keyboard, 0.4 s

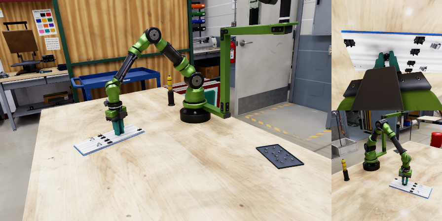R -265 452 1018, 0 100 0, -61 0 -79, 17. Camera 473, -3 33 94, 100 8 0

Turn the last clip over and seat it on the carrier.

> d1 r20 w2 e3 x6
